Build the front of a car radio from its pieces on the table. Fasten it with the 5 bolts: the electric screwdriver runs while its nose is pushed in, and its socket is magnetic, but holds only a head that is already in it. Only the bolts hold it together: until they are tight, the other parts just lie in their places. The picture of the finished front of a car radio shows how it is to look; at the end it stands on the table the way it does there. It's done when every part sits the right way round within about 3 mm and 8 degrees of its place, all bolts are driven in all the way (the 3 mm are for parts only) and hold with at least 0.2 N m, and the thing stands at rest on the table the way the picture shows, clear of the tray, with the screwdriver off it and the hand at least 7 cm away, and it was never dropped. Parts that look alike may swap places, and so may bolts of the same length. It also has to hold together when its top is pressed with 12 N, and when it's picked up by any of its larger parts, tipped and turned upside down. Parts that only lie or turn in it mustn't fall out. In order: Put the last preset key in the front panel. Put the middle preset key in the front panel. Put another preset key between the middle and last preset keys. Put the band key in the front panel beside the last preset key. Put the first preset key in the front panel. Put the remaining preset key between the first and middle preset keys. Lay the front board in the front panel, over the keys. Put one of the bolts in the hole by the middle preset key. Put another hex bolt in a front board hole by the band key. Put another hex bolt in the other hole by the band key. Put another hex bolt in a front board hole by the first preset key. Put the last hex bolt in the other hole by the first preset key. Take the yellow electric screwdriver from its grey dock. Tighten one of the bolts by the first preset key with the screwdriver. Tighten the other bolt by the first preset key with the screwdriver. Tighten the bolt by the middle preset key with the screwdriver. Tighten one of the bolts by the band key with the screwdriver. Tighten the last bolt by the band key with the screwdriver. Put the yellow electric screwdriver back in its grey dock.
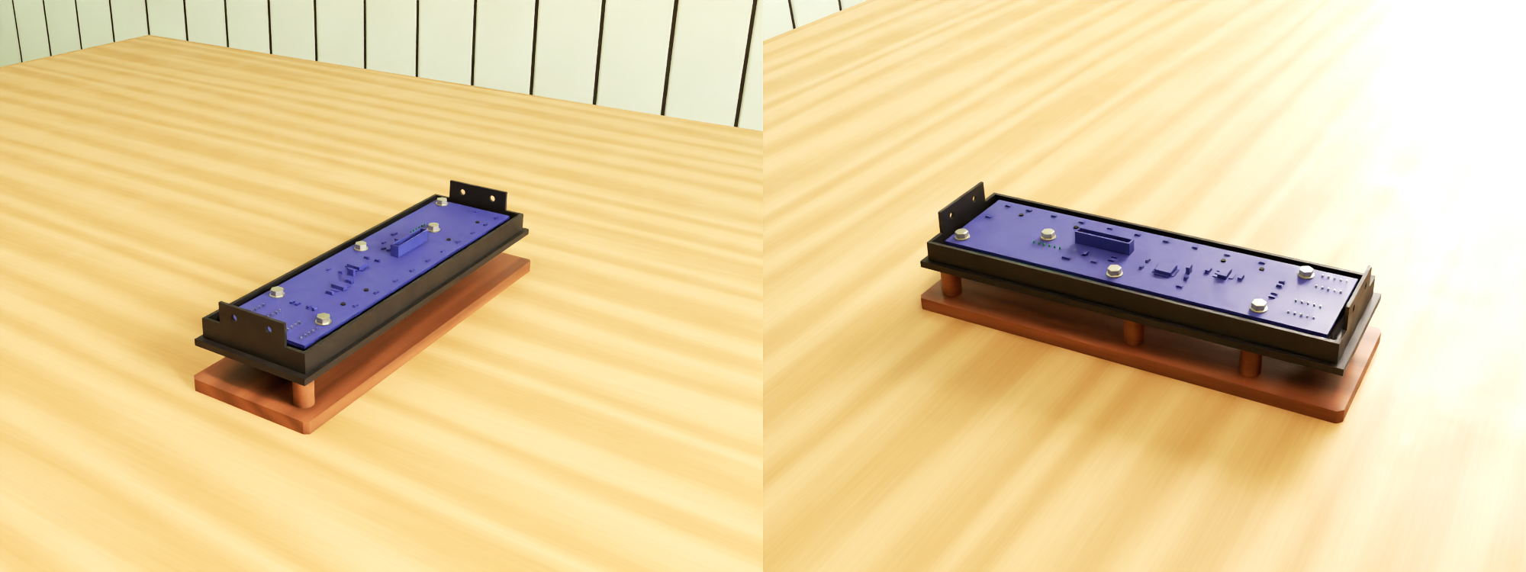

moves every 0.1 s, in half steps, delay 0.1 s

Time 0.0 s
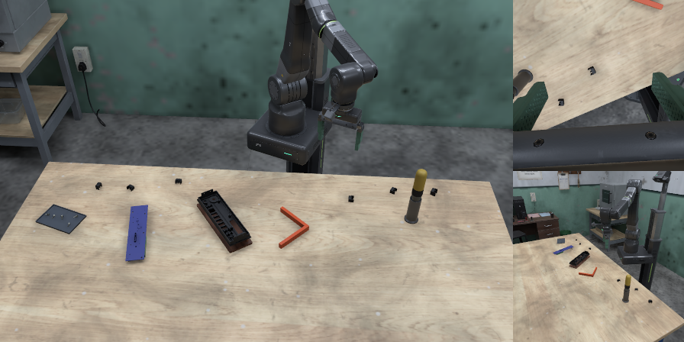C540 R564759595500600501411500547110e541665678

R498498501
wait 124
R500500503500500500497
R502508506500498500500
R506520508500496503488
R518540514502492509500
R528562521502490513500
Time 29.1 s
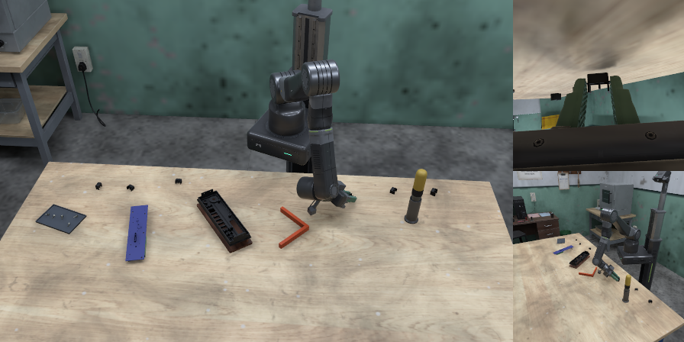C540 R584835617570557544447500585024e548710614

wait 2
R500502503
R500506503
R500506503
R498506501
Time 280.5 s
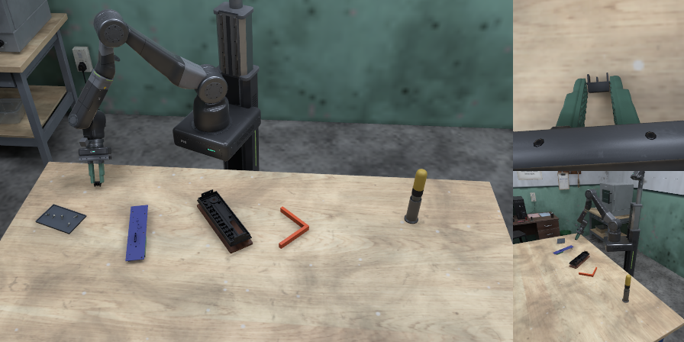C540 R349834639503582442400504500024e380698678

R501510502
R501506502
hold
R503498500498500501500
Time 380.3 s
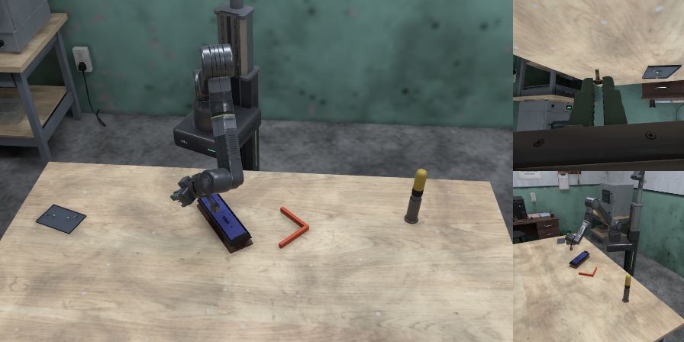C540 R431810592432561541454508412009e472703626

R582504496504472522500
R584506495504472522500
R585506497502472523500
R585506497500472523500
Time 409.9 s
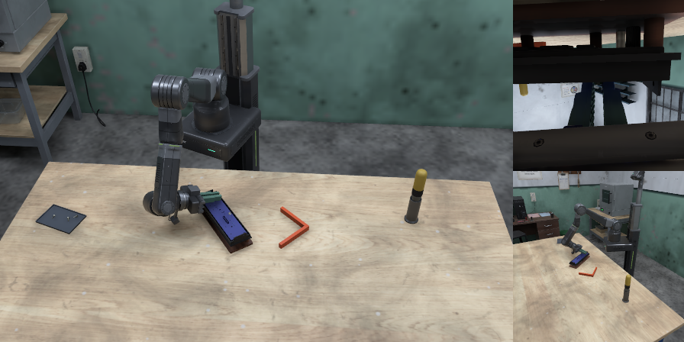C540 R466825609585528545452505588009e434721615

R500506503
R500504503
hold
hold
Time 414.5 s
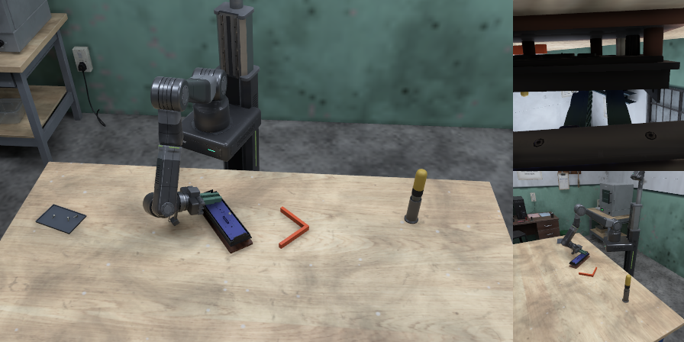C540 R466826609585527545452505588014e434722614

R476456501492502503500
R449460498486504508500
R422470499477506512504
R406478498472508516500
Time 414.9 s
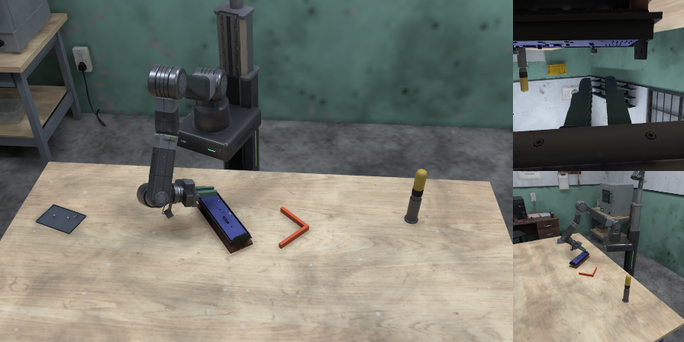C540 R460818608585533542453509588014e431713620

R399484498472506519500
R395488496471504522500
R394488494470502523505
R395490496472500523500
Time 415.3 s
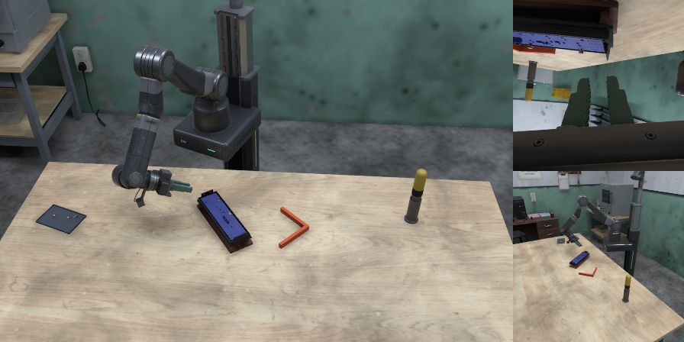C540 R438814607581552528456522587018e421704630

R395492496474500525497
R395496496474498525500
R398500496475496526500
R396502495478494527507
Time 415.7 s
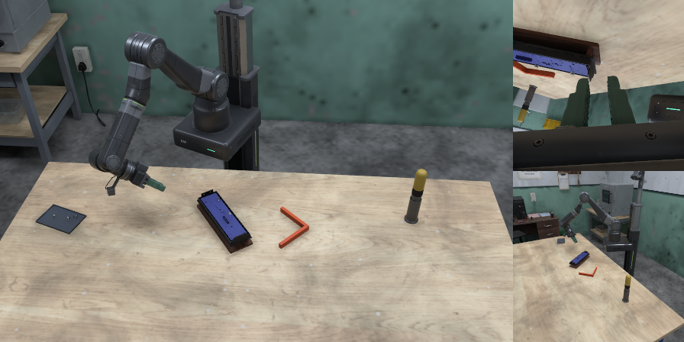C540 R415812606570570515451531581019e414698639

R396502495479492526500
R395504493482492526500
R392506493483492528500
R391510491483490528500
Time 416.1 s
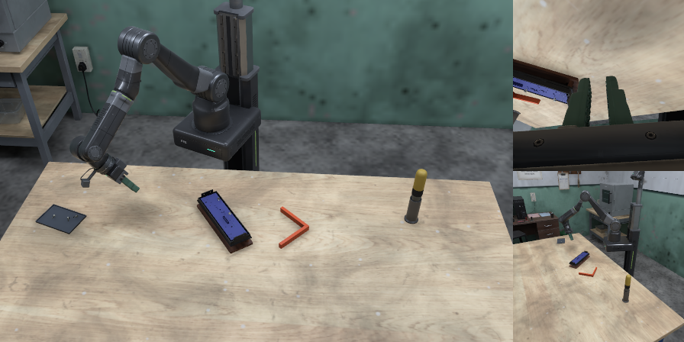C540 R392813605555583506441533574016e408697644

R394514492486488528504
R396516495488486527500
R396518498488486527500
R396520500490486527500
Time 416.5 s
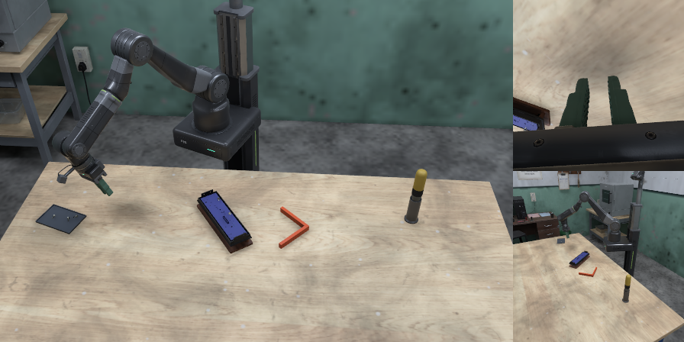C540 R368816603537593501429528565020e402699646

R397520499492484526500
R399522498492484526500
R399524495493484528503
R401528494495484526500
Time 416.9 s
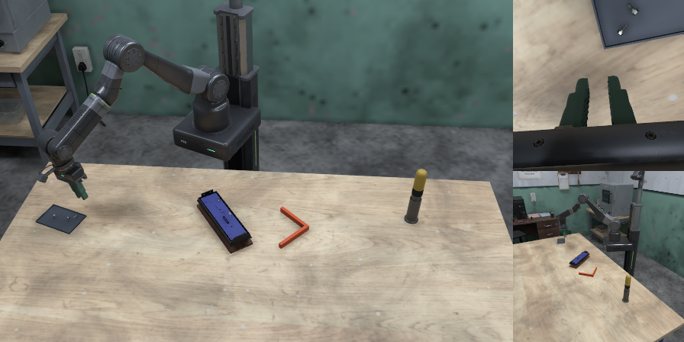C540 R345820603519598497418518554020e395705646

R404532492496484525500
R419534495498486521500
R439536498499488516503
R466538498498492511495
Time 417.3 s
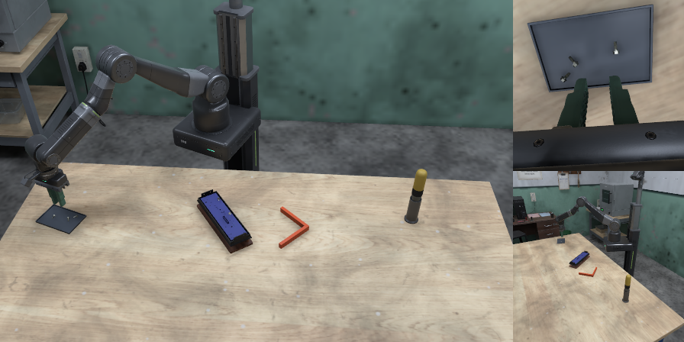C540 R324827602502600496410504544023e387714645

R489536498
R502526499
R502516499500500500505
R503508500500500500500
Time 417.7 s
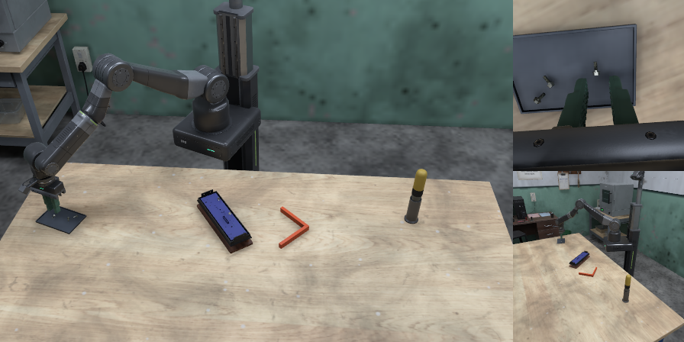C540 R319834602498600495409500541017e385720643

hold
hold
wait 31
R503500500
R503504498
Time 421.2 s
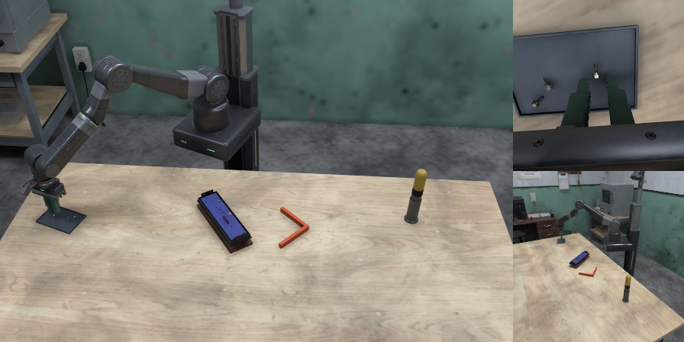C540 R319836602498600495409500541018e384721643

R503508498
R502508499
R502506499
R503506500
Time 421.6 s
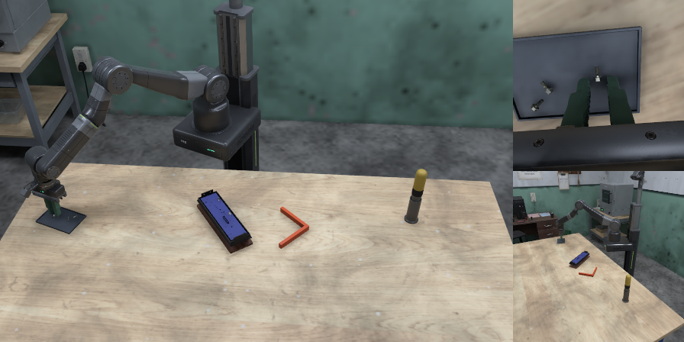C540 R319838601498600495409500541018e384722642

R503508500
R503508500
R500506500
hold
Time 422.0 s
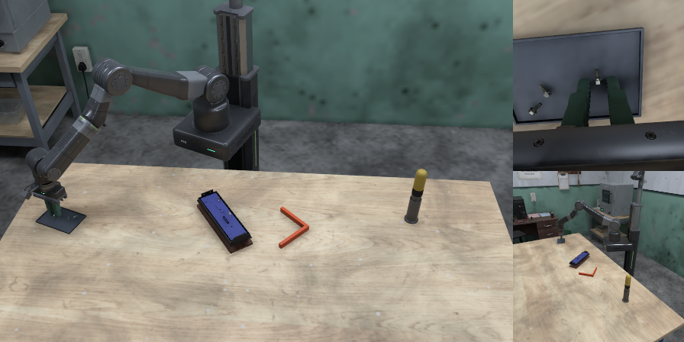C540 R319839601498600495409500541018e384723642

R503498500
hold
hold
hold
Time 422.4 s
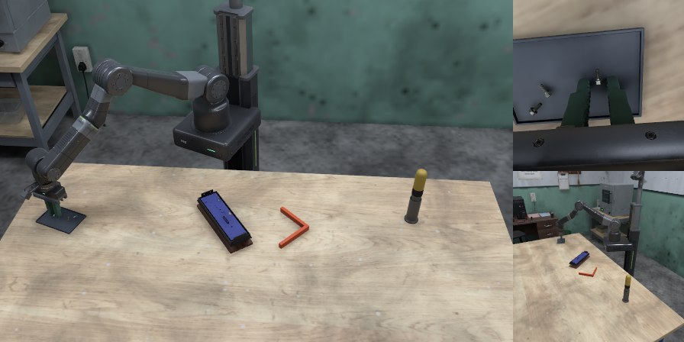C540 R319839601498600495409500541018e384723642

hold
hold
R500498500500500500483
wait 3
R503498500
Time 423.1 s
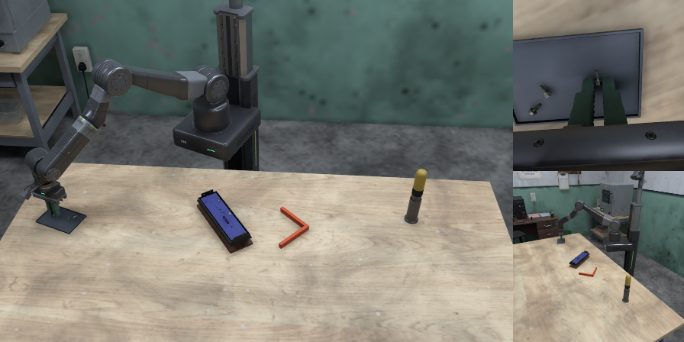C540 R319839601498600495409500541009e384723642

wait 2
R503494500
R503488500
R502480499
R502478499
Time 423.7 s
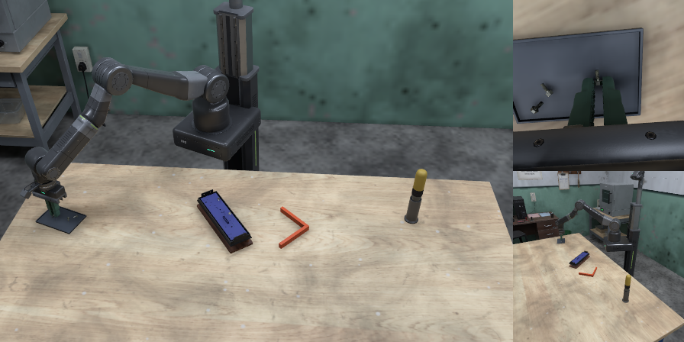C540 R319838601498600495409500541009e384722642

hold
hold
hold
R501498502
hold
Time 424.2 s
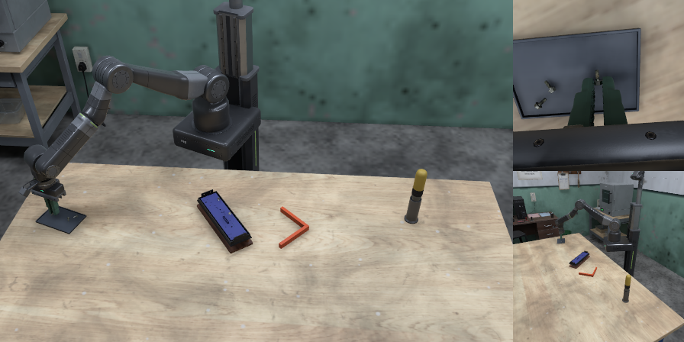C540 R319836601498600495409500541009e385721642

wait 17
R501488502
R503474500
R518460501502504496500
R538452501503508490500
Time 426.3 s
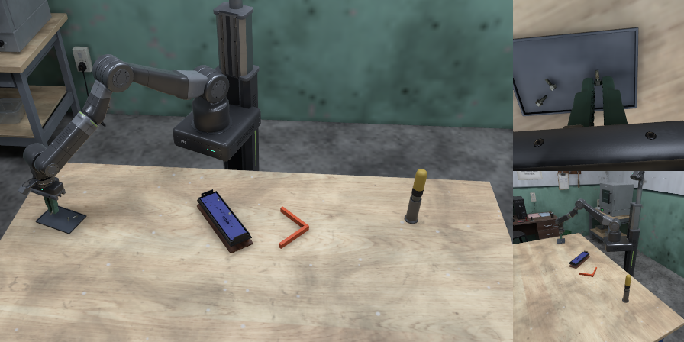C540 R319833601498600495409500541009e385720643

R566454501502512483500
R590464503503516478500
R604468505505520474500
R608468504507520472500
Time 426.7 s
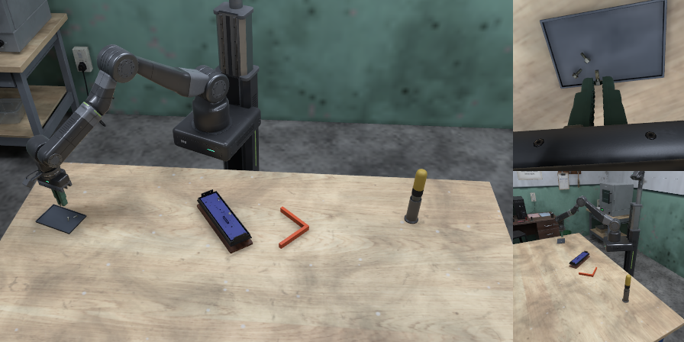C540 R332824601509600497413509549009e391711644

R607468503508518474500
R604468502510518473500
R605472504511516472500
R606476506511516472500
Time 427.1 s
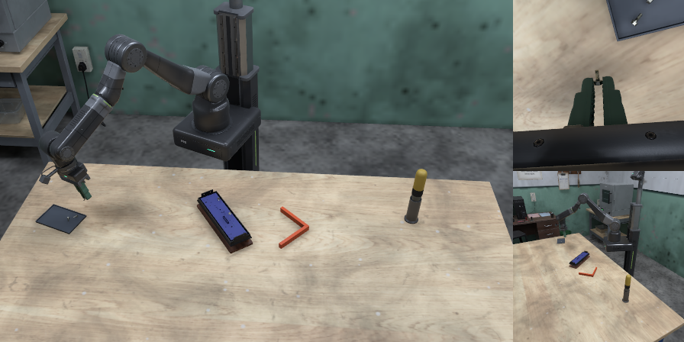C540 R355818602528596500424522562009e398703645

R609480506514514472500
R611480505517514472500
R610484503518512471500
R608488504520510470500
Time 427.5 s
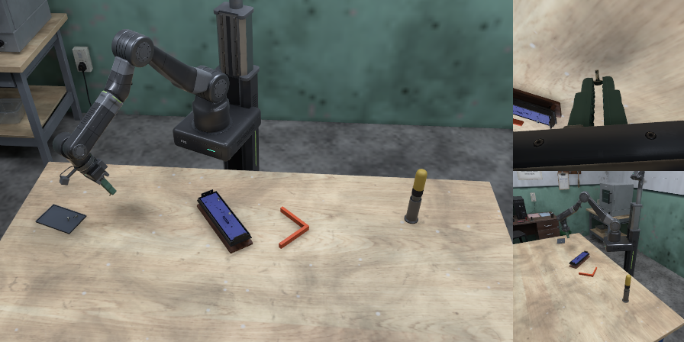C540 R378813603547588506437529572009e405699644

R608492504521510472500
R609494506524508472500
R608496504526506471500
R610498503527504472500
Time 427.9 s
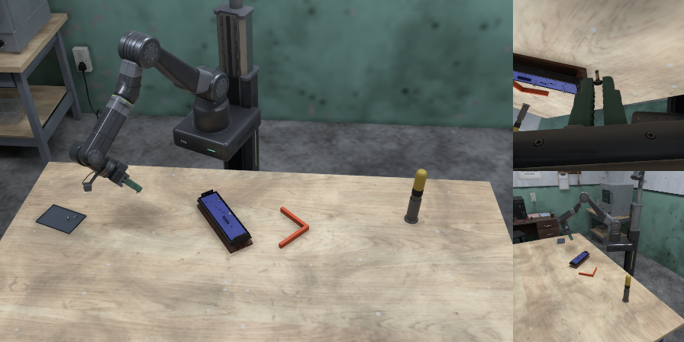C540 R401811604564575515448528581009e410699640

R608498504528502474500
R606502508531500474500
R604506510531500474500
R604506505530498477500
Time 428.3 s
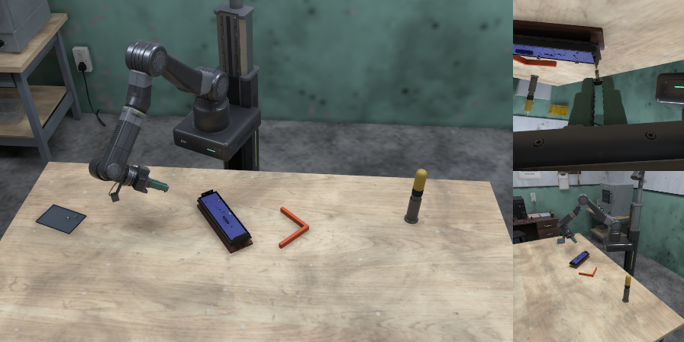C540 R424811604577557528454519587009e416704633

R601508505532494479500
R596514505531492482500
R578520504526494485500
R558526504519496488500
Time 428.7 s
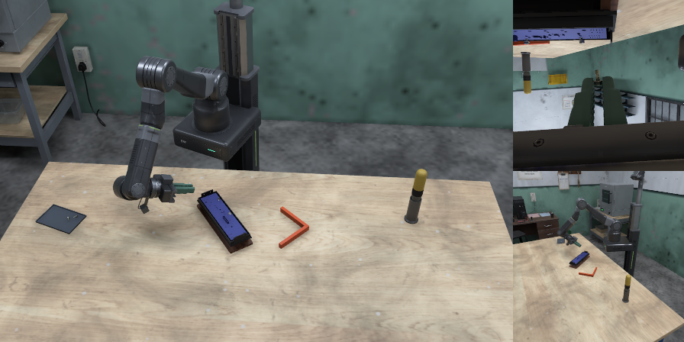C540 R446813605583536543452506588009e425712623

R534532502510498493500
R516534501503498498500
R504526502
R501518502
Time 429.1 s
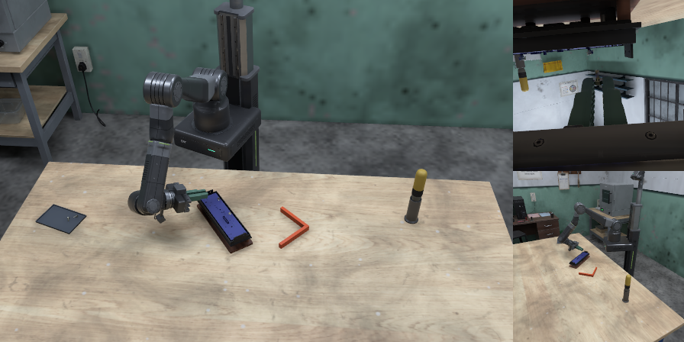C540 R455820605584527548450500587009e429721616

hold
hold
hold
R500500503
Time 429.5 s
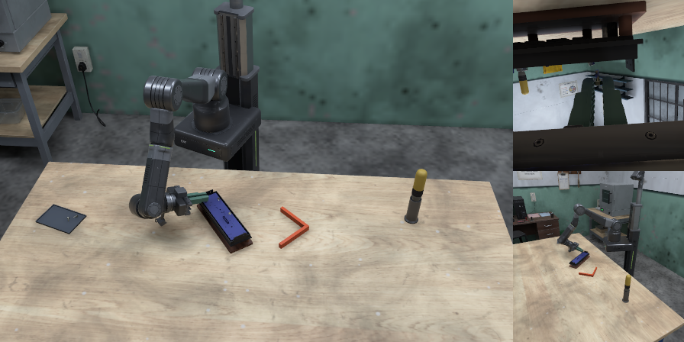C540 R455822605584527548450500587009e428723615

hold
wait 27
R500502503
R500504503500500503500
R500506503
